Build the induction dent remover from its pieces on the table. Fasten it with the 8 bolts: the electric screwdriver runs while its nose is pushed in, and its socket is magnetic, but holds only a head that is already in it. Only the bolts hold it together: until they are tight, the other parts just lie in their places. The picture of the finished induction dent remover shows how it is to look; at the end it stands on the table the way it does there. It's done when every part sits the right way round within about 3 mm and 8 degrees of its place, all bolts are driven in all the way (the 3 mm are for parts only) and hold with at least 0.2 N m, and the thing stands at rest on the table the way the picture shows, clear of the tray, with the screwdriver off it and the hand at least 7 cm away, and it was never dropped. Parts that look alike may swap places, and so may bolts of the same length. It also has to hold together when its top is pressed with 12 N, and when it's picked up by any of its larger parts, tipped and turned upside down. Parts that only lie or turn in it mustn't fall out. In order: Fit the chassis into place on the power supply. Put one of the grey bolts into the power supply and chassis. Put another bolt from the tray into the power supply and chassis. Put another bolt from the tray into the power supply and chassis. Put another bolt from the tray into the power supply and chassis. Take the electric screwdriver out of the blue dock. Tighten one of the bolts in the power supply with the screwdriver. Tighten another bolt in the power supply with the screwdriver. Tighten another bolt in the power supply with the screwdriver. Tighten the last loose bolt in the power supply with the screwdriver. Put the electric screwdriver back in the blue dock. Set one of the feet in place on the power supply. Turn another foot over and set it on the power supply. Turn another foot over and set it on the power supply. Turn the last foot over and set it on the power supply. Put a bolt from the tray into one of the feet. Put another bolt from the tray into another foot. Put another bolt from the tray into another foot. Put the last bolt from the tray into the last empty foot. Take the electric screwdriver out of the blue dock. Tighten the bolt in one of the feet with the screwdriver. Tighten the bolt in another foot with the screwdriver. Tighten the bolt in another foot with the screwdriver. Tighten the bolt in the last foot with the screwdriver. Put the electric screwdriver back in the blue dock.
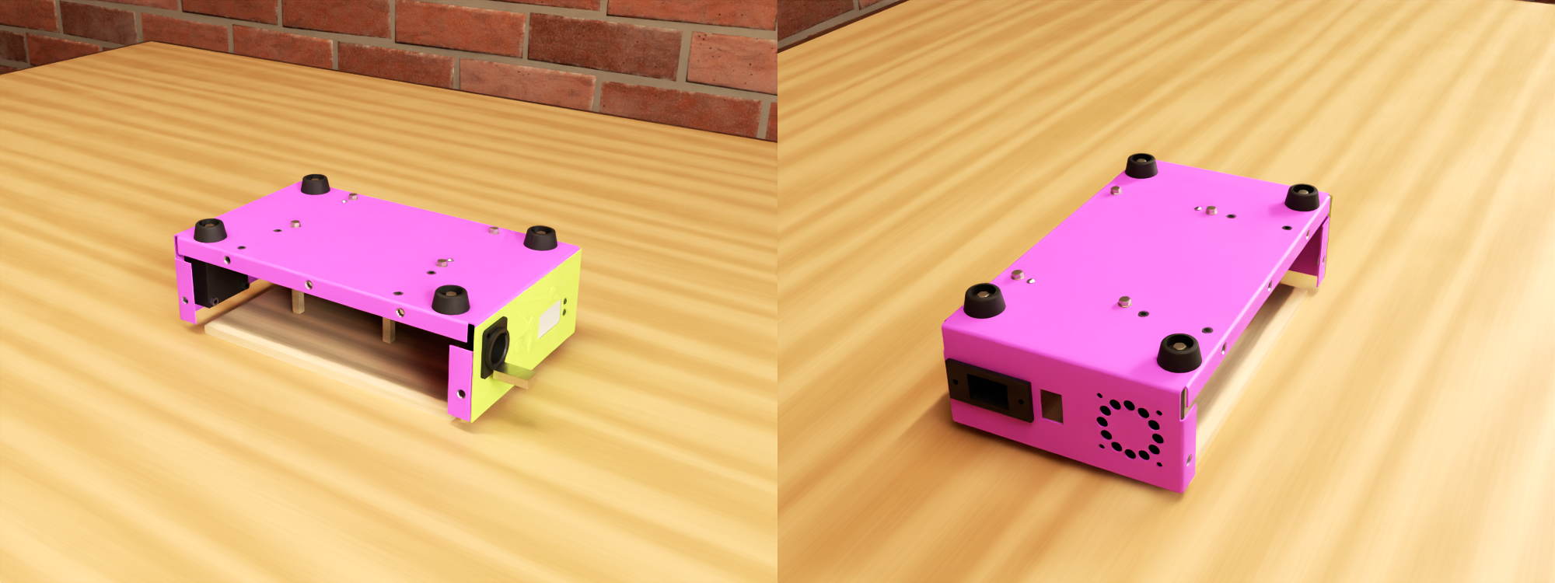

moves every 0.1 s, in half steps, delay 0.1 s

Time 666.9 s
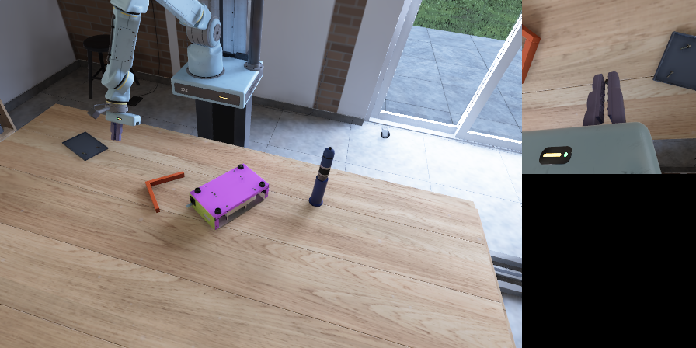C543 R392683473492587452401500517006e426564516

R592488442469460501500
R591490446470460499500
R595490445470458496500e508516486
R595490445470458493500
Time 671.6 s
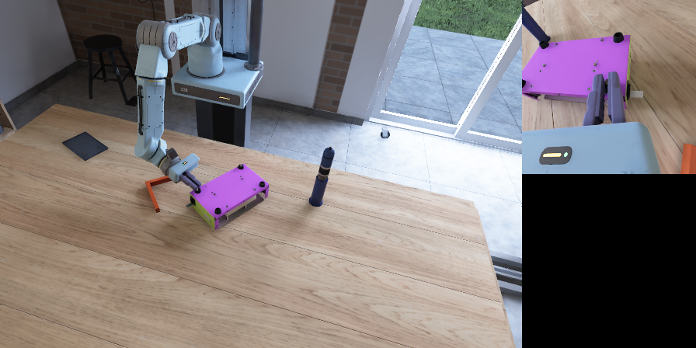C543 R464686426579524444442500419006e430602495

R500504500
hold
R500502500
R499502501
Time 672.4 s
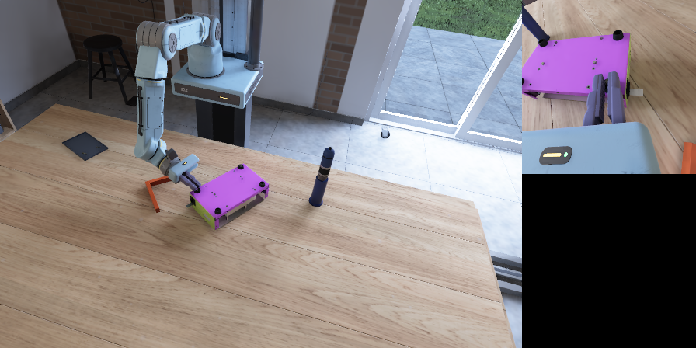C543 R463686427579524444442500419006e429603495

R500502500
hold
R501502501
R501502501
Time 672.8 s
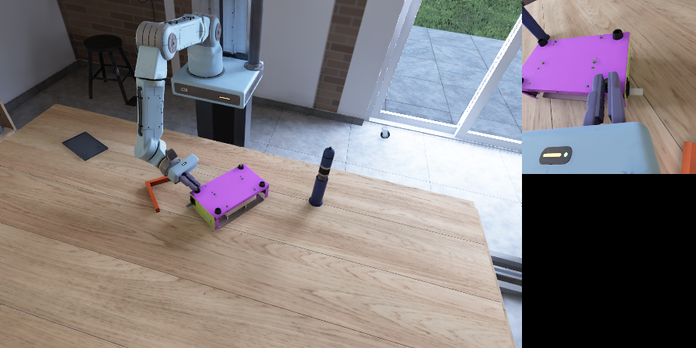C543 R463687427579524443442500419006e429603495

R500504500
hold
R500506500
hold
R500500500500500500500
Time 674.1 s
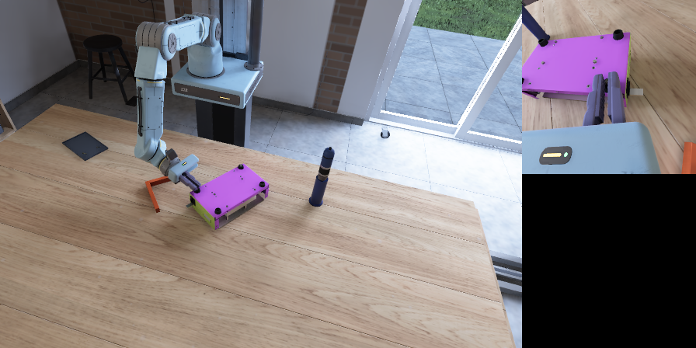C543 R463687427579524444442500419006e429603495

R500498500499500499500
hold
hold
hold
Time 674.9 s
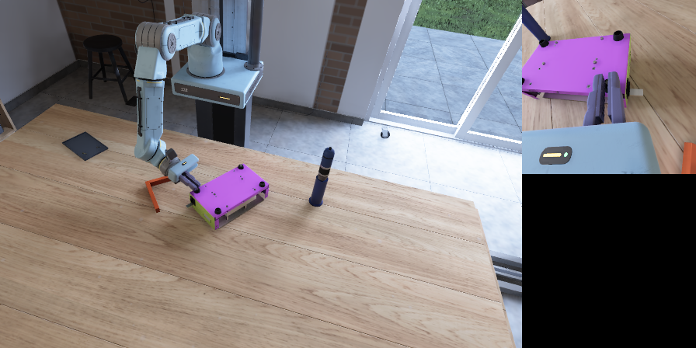C543 R463686427579523443442499419005e429603495

hold
R500502500
R500504500
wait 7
R500504497
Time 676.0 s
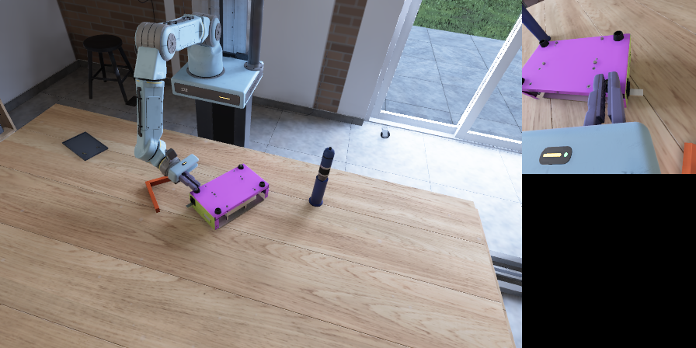C543 R463686427579522443442499419005e429604495

hold
R501504499
R500500500500500500500
R501502499
hold
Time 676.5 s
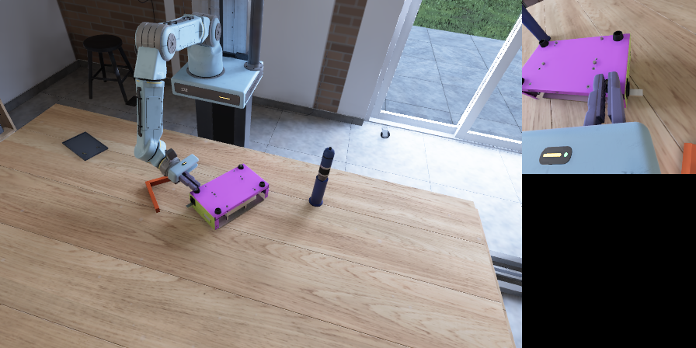C543 R463686427579522443442499418005e429604495

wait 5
R501504499
hold
R501504499500500500514
hold
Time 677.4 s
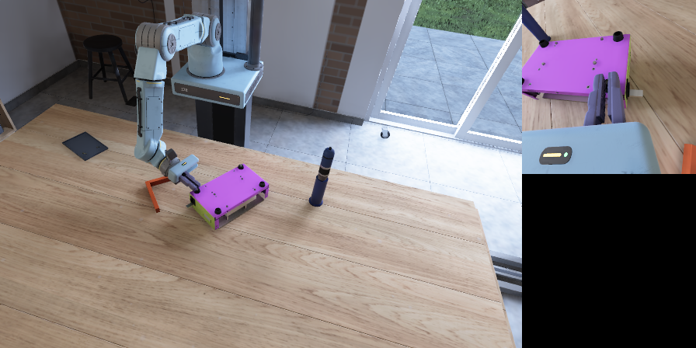C543 R463686427579522444442499418005e429604495

R500502500500500500505
R500500500
R499494499
R500484500
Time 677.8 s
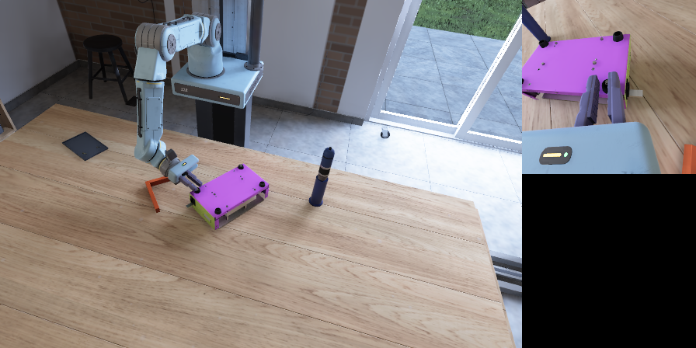C543 R463687426579522443442499418010e429604495

R500482500
hold
hold
hold
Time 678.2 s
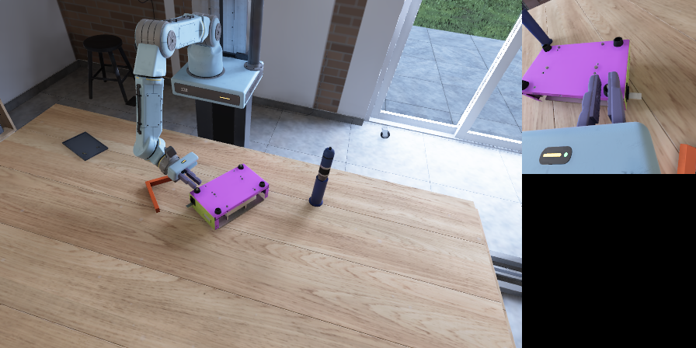C543 R463684426579522443442499418011e429602495

hold
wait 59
R499498501501502501500
R490490504503506503500
R482482510506510506500
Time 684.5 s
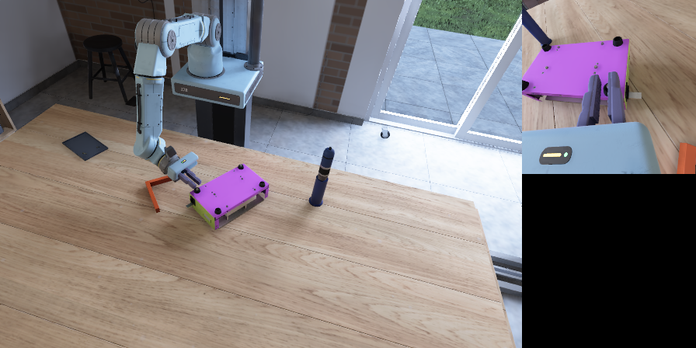C543 R463683427578524442441500420011e429600496

R466482518507516510500
R452486526512524514500
R441490535517530517500
R433492541522536518500
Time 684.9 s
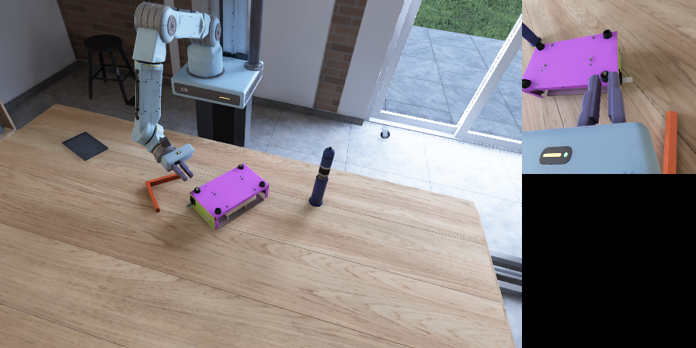C543 R453680432565536433428500431011e430588500

R423494545523540519500
R417498548526542519500
R416500552529544516500
R416502555531546514500
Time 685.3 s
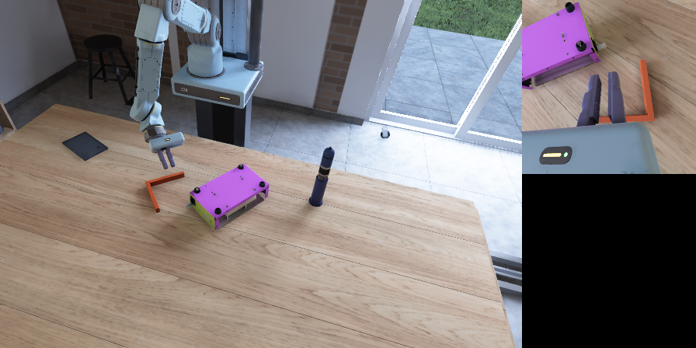C543 R435679443536557426410500457011e434575506

R417504554531544511500
R417506554533544509500
R417506554533544507500
R418506557533546504500
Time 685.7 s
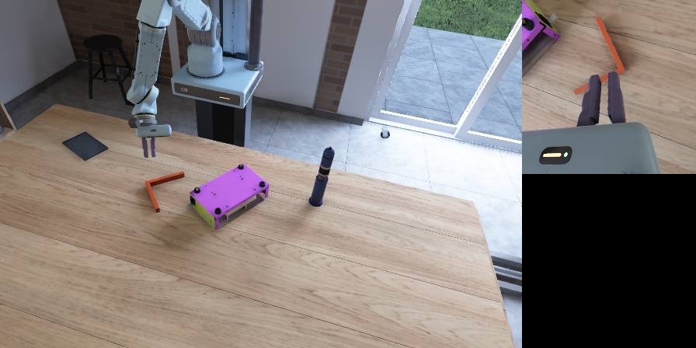C543 R417680455508575434401500489011e437567511

R418508557534544499500
R419510558534544499500
R426508554531540497500
R439510546528534494500
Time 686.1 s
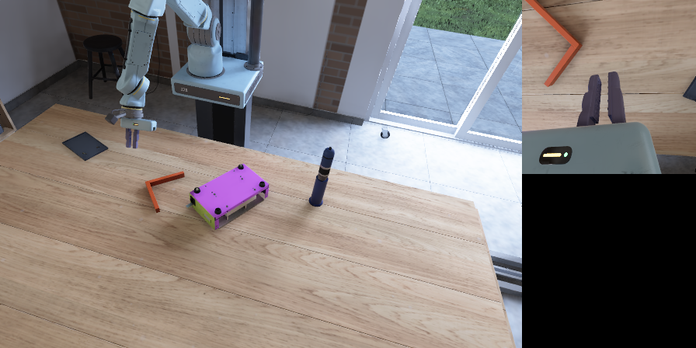C543 R402682466492587452402500517011e433564514

R444508541523530494500
R454508533517526494500
R461506526514522494500e399508550
R462506525514520494500
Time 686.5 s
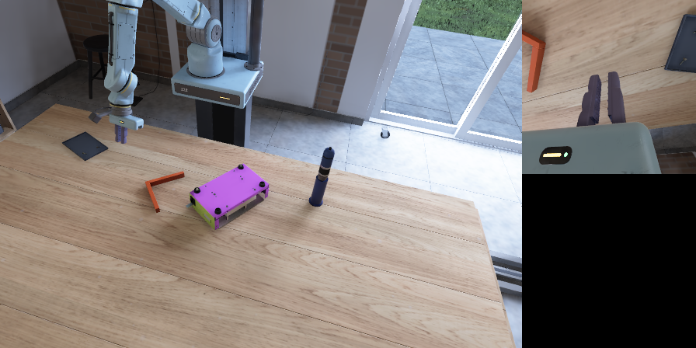C543 R390683474487594469408500538011e413562523

R460508533515524493500
R444514543520532488500
R434518553524538484500e403540554
R434520553524538481500
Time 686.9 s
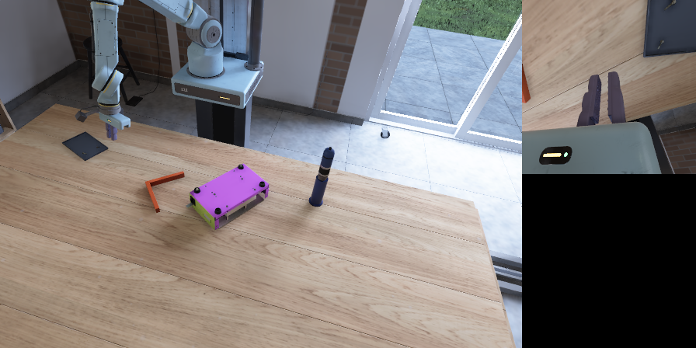C543 R379686482489598484418500557011e395566533

R444522546520532483500
R451524536515528484500
R458526532513526487500
R468528525510520490500
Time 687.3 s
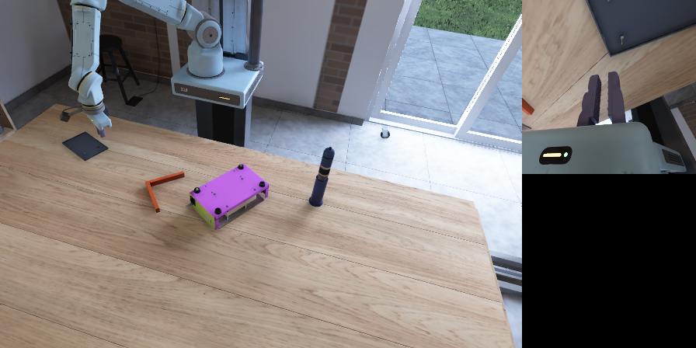C543 R367691492500600499434500575011e380575542

R479526516507512493500
R487522510504506496500
R494516506501504499500
R499508501
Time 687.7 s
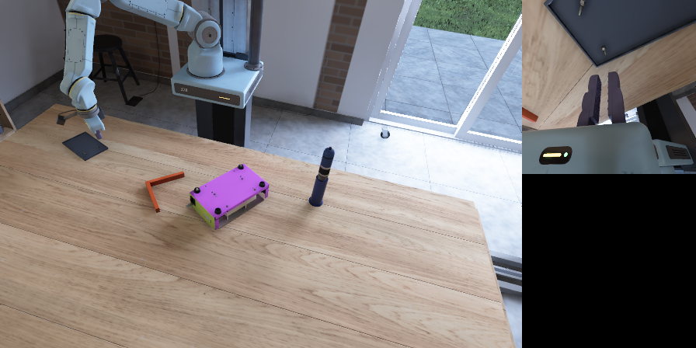C543 R363696495505600504441500580011e374581543

hold
hold
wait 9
R497504497
R491510494
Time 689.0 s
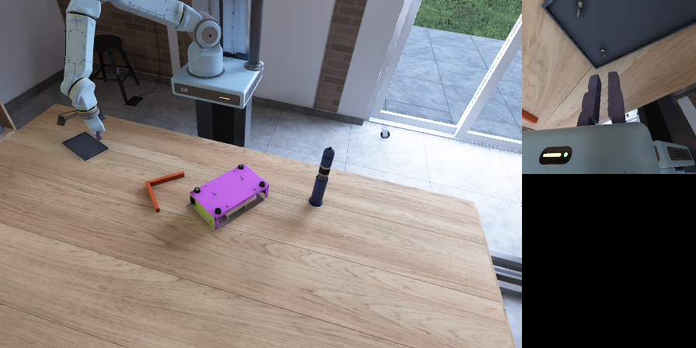C543 R363697495505600504441500581011e374582543

R487518490
R487524490
R487526490
R490526493
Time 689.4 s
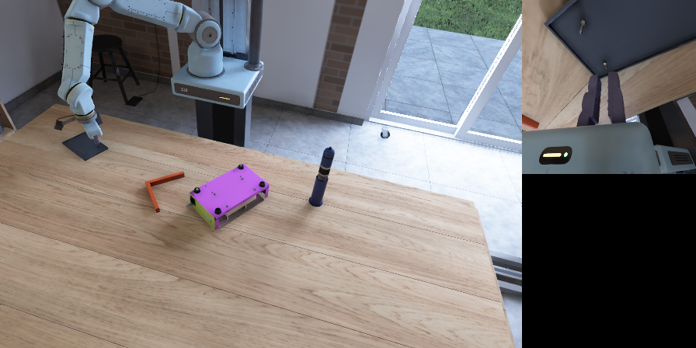C543 R360701493505600504441500581011e373586542

R493524496
R497522497
R497516497
R499512499
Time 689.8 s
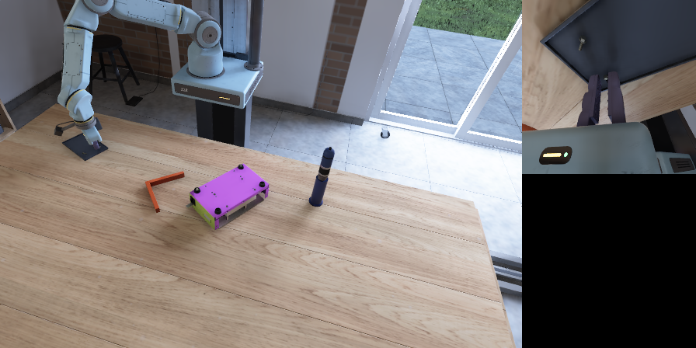C543 R359706492505600504441500581011e371591540

R499508501
R500504500
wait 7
R500502500500500500495
R500502500500500500495
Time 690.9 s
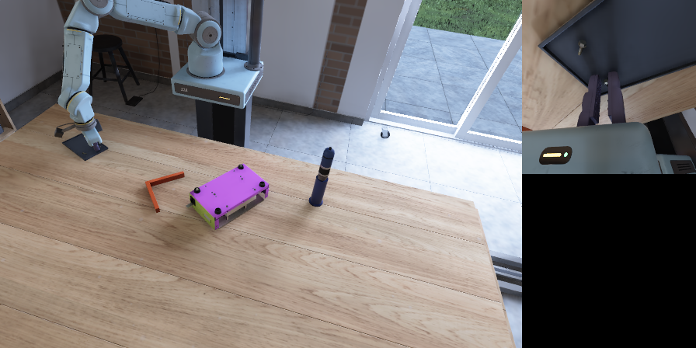C543 R359707492505600504441500581011e371592539

R500502500501500499495
hold
R499502501500500500500
hold
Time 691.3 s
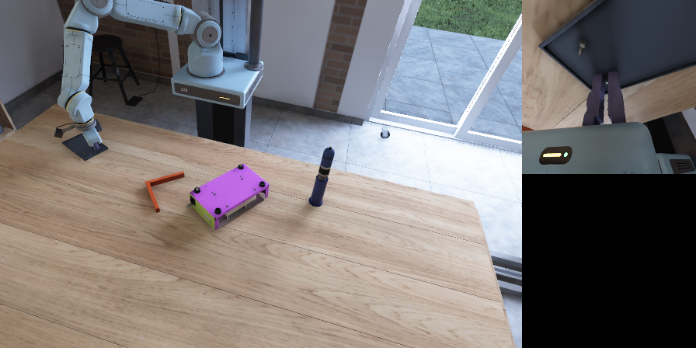C543 R359707492505600504441500581006e371592539

hold
R500502500
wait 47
R500500500
R500494500
R501484499
R504474496
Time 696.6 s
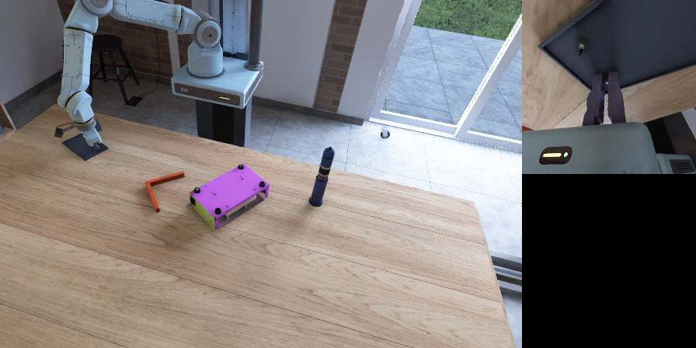C543 R359707492505600504441500581006e371592540

R508470494499500501500
R517466488496500504500
R524464481496500507500
R534466474494498509500
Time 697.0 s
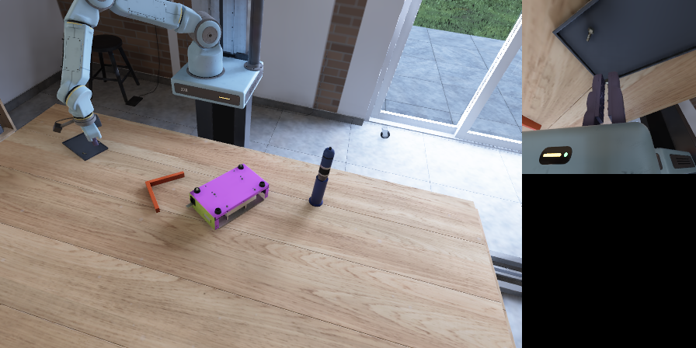C543 R361700491504600502441500581006e373587540

R545470468493498510500
R553472462490498513500
R560472455489498514500
R568474449488498516500
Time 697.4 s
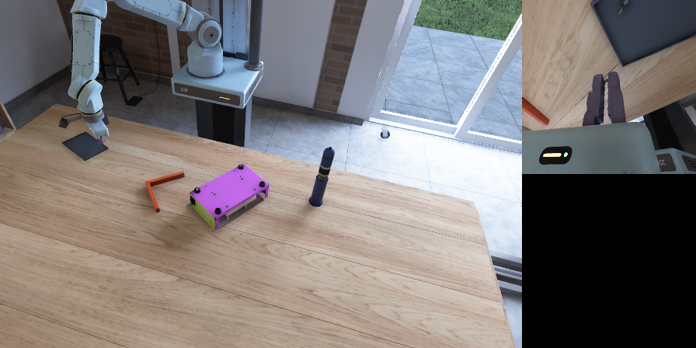C543 R370693484496600497440500580006e382578535

R573478448488498519500
R578478445486496520500
R581478442485496519500
R582478438485498519500e615480450
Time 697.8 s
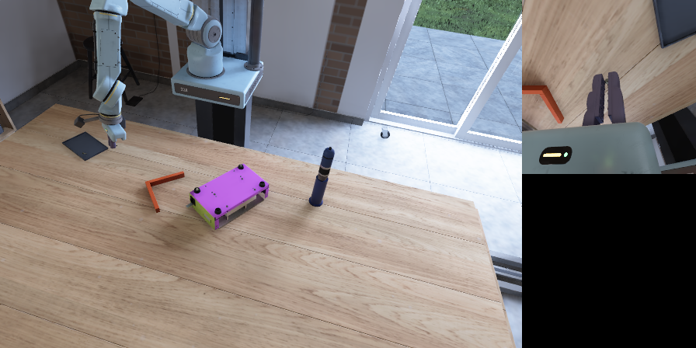C543 R386688473483598487438500579006e403570523

R581482439485498519500e604490459
R582482441483498520500e617494460
R584484442483498520500
R582486441485498519500
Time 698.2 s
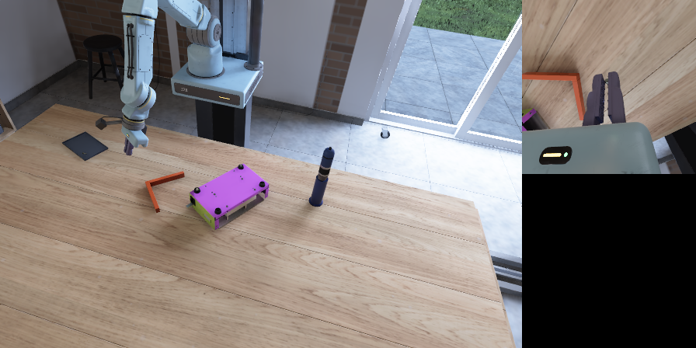C543 R404684459470592475437500577006e427567513

R582488438483498520500
R582490438483496520500
R585490438483496520500
R582490441483498520500
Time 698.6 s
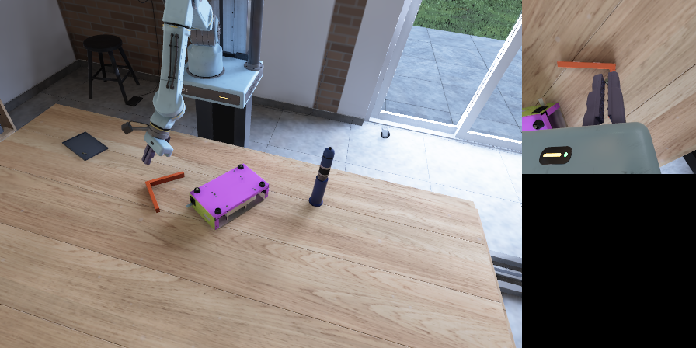C543 R424681445457582462434500576006e457571507

R585490441483498520500
R584492442483498520500
R585494438482498519500
R587496439482496519500
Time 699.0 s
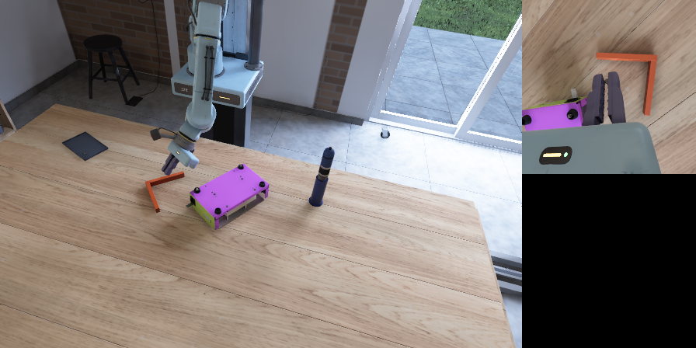C543 R440679433447571453434500575006e470577505

R584498442483496520500
R584500442483496520500
R582500443483498517500
R578500445483498517500
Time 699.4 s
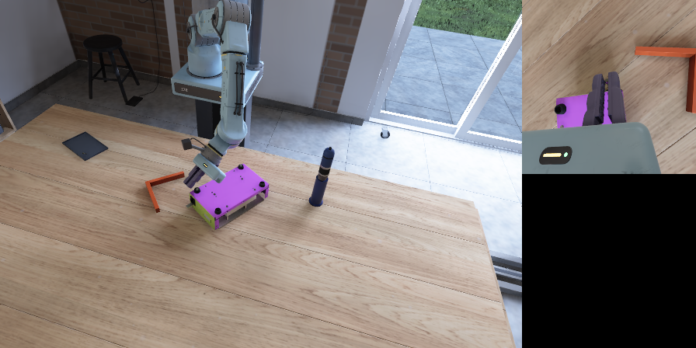C543 R459678420440556444432500573006e486589504

R570504451485496516500
R563506458487496513500
R555506464489498512500
R545510471490498510500
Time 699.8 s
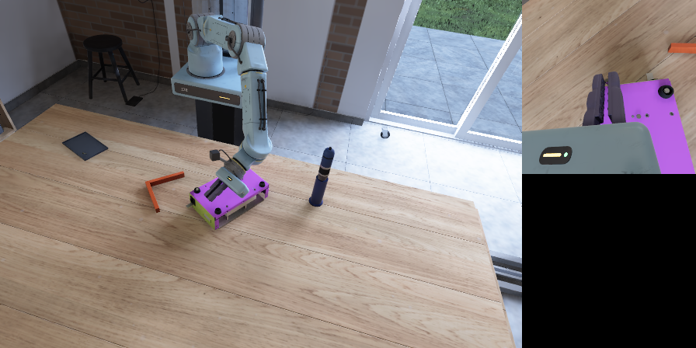C543 R476679408435541437431500572006e497609503

R534512477493498507500
R522512483494498506500
R514514488
R507510496
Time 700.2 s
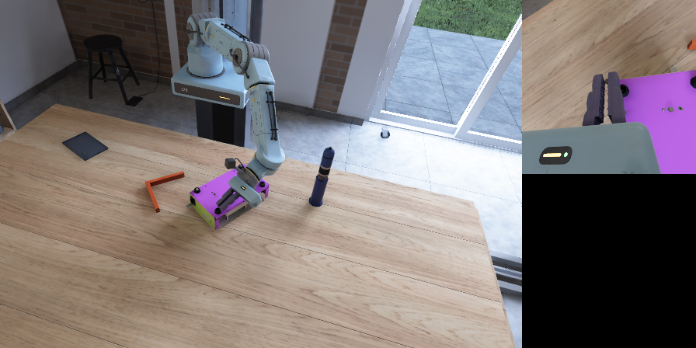C543 R483681404433535434430500571006e499617502

hold
R500500500499500501500
hold
hold
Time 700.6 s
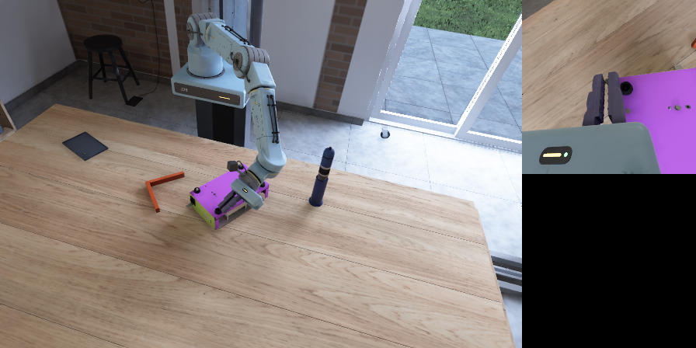C543 R483682403433534434430500571006e500620502

hold
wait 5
R499500501
R496500504
R493500507
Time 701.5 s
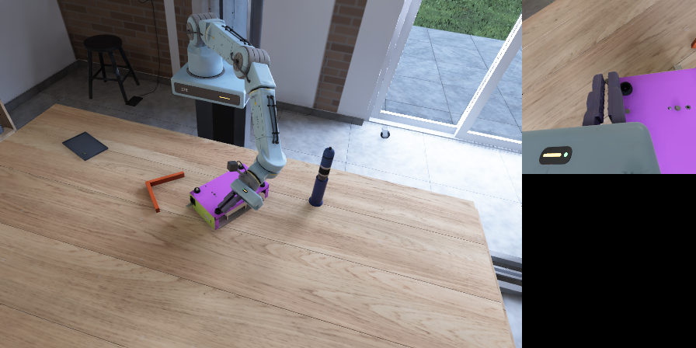C543 R483683404433534434430500571006e500619502

R492500509
R492502509
R493502507
R493502507
